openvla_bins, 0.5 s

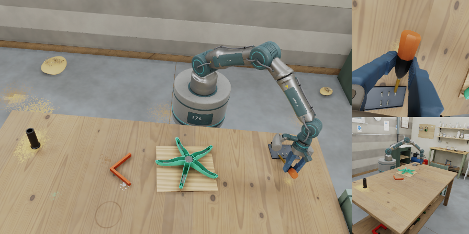R 527 247 1519, -26 81 53, -96 -24 -12, 31. Base. Camera 1283, 6 -71 -70

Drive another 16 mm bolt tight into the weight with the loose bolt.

127 124 134 130 128 128 62 128 128 128
